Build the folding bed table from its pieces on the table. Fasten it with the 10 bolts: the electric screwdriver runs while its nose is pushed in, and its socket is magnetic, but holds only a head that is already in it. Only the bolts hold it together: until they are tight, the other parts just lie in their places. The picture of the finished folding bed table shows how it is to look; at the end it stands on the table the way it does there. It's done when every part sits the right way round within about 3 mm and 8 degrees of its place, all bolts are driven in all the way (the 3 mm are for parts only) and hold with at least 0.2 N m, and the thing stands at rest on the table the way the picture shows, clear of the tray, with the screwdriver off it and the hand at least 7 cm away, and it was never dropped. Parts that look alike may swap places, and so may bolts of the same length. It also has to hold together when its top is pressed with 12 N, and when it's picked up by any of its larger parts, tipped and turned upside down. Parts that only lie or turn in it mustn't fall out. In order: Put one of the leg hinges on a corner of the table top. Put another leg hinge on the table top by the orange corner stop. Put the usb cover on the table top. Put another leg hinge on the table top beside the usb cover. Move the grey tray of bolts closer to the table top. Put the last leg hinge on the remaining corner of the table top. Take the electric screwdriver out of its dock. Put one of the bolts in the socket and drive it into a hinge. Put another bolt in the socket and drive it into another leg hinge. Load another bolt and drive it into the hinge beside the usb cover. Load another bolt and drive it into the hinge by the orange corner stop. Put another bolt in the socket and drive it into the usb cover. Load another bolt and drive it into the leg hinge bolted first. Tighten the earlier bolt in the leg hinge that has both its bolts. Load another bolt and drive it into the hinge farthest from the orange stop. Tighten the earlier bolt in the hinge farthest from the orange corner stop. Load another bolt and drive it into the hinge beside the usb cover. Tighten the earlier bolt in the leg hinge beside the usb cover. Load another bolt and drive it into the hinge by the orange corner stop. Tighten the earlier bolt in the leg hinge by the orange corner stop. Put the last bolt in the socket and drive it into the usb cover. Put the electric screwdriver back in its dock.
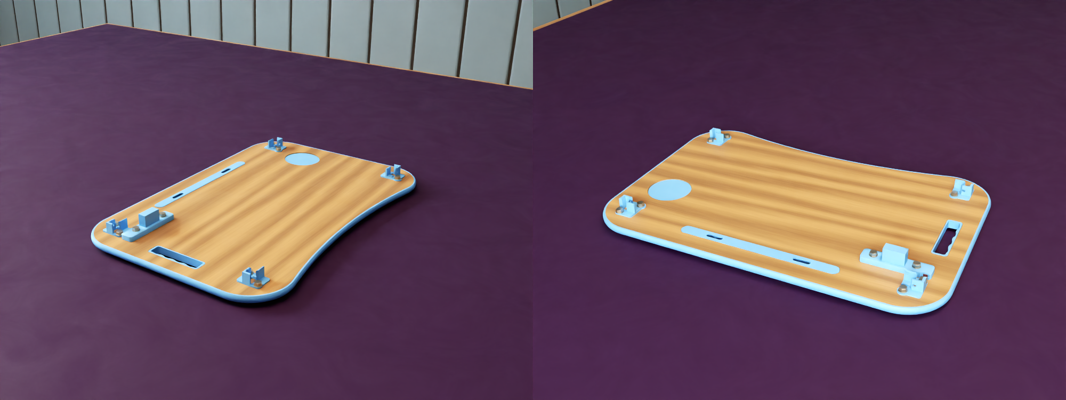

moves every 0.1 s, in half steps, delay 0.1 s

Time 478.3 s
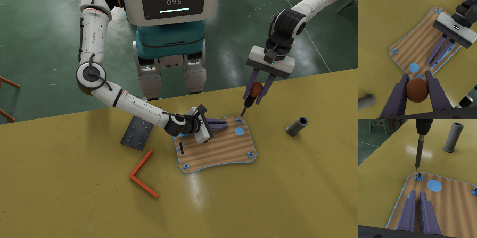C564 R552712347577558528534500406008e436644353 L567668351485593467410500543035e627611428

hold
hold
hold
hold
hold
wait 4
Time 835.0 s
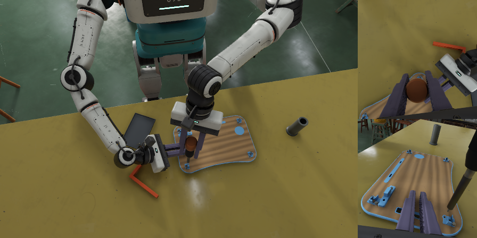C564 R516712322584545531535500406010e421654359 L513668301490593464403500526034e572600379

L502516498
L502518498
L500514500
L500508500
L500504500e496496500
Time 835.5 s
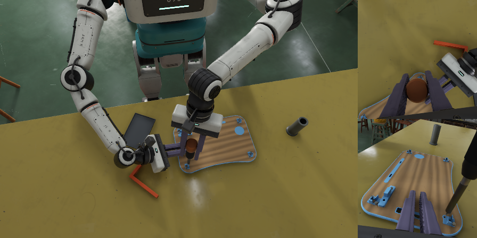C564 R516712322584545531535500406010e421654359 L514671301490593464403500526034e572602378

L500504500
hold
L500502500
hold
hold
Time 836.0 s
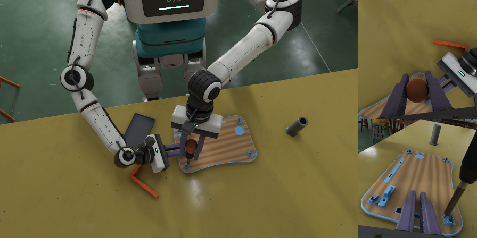C564 R516712322584545531535500406010e421654359 L514673301490593464403500526034e572601378

hold
hold
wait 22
L500502500
hold
L500504500
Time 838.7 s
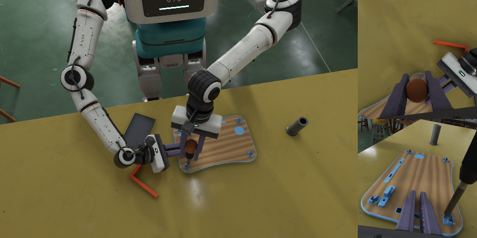C564 R516712322584545531535500406010e421654359 L514673301490593464403500526034e572602378

L500502500
L500504500
L500504500
hold
L500500500
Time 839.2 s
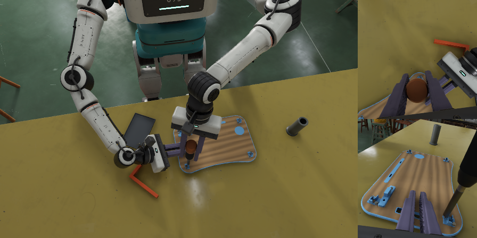C564 R516712322584545531535500406010e421654359 L514674301490593464403500526034e572602378

hold
hold
hold
hold
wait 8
L500500500
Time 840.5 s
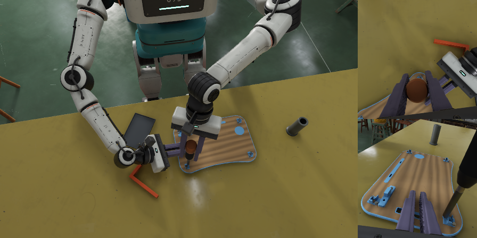C564 R516712322584545531535500406010e421654359 L514674301490593464403500526034e572602378

L500502500
L500506500
L500508498
L500510498
L500512498
hold
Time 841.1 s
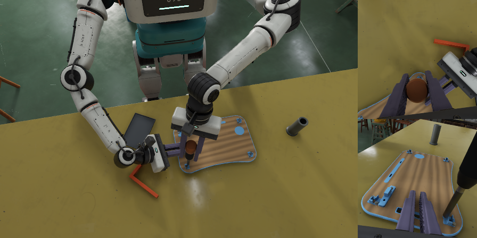C564 R516712322584545531535500406010e421654359 L513675301490593464403500526034e571603378

hold
hold
L500510500
hold
hold
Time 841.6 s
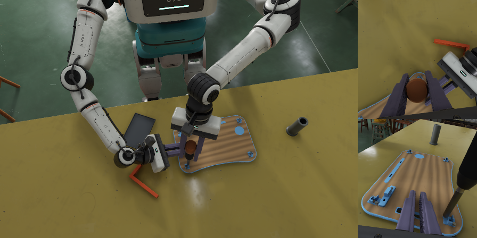C564 R516712322584545531535500406010e421654359 L513675301490593464403500526034e571603378

hold
hold
hold
L502512500
hold
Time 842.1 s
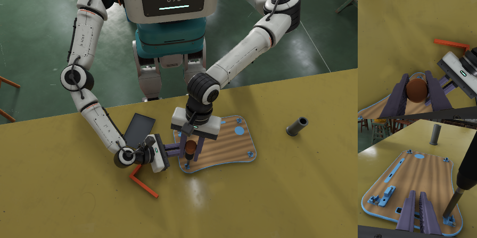C564 R516712322584545531535500406010e421654359 L513675301490593464403500526034e571603378

hold
hold
hold
hold
L500510498
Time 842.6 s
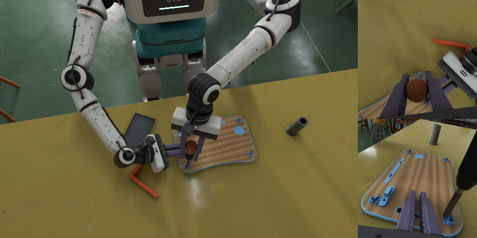C564 R516712322584545531535500406010e421654359 L514675301490593464403500526034e572603378

hold
hold
L500510500
hold
hold
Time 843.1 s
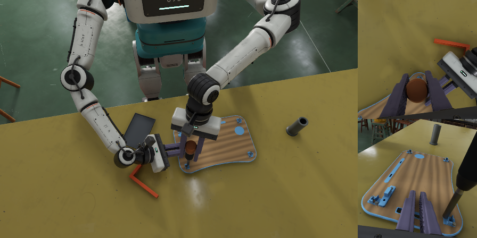C564 R516712322584545531535500406010e421654359 L513676301490593464403500526034e571603378

L502510500
hold
hold
L500510498
L500512498
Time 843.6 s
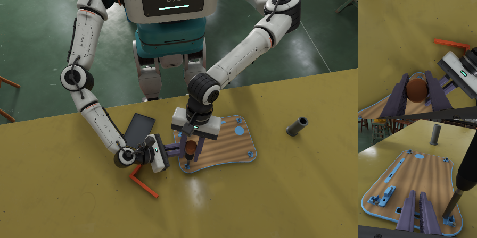C564 R516712322584545531535500406010e421654359 L514676301490593464403500526034e572603378

hold
hold
hold
hold
hold
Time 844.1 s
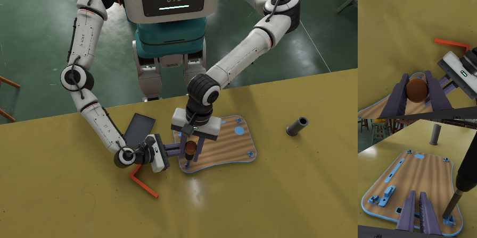C564 R516712322584545531535500406010e421654359 L513676301490593464403500526034e571603378

hold
hold
L500510500
L502510500500502500500
hold
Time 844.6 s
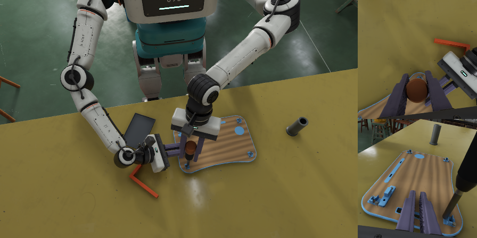C564 R516712322584545531535500406010e421654359 L513676301490593464403500526034e571603378

L502506500
L500502500
L500500500
hold
hold
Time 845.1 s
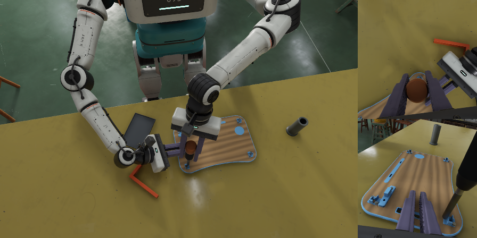C564 R516712322584545531535500406010e421654359 L513676301490593464404500526034e572603378

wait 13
L500498500
L500492500
L500484500
L500476498
L498476496
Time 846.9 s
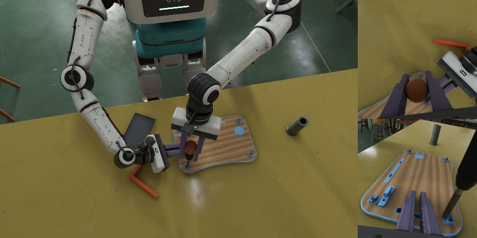C564 R516712321584545531535500406010e421654359 L513675301490593464404500526034e572603378

L496486490
L495492484
L493496480
L493498482
L496500488
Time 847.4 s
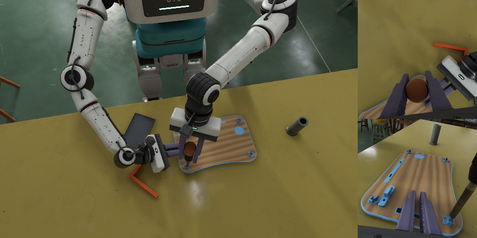C564 R516712322584545531535500406010e421654359 L512671298490593464404500526034e568603377

L498504494
hold
L500504498
hold
hold
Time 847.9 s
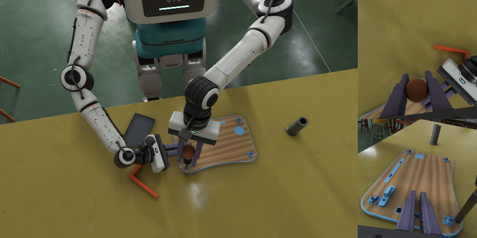C564 R516712322584545531535500406010e421654359 L512672296490593464404500526034e567604377

hold
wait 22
L500500500
L500504500
L500506500
L500504500
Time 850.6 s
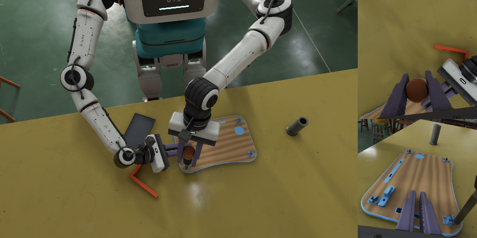C564 R516712322584545531535500406010e421654359 L512673296490593464404500526034e567604376

L500502500
L500502500
L500502502
hold
L500500502
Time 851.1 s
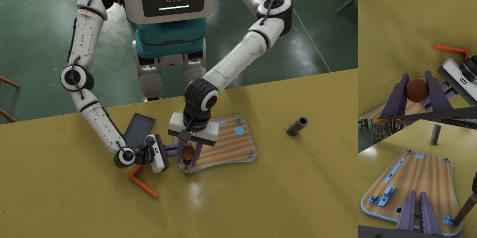C564 R516712322584545531535500406010e421654359 L512674296490593464404500526034e567605376

L500500502
hold
L502500500
hold
hold
hold
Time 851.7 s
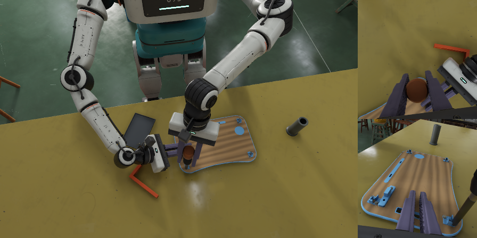C564 R516712322584545531535500406010e421654359 L512675297490593464404500526034e567605376

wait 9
L500504500
L500510498
L500512500
L500510500
L500512500
hold
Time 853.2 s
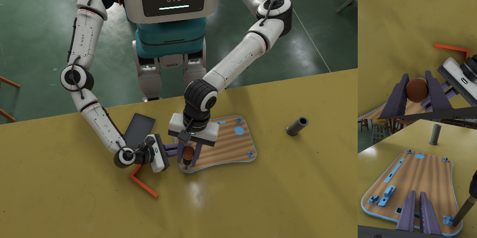C564 R516712322584545531535500406010e421654359 L512676297490593464404500526034e567605376

L500512500
hold
hold
hold
hold
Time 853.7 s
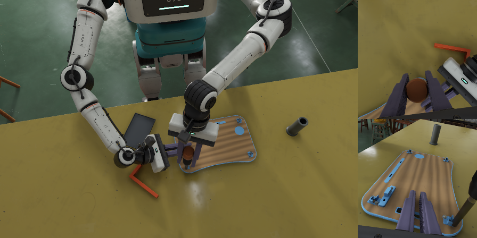C564 R516712322584545531535500406010e421654359 L512676297490593464404500526034e567606376

hold
hold
hold
L502510500
hold
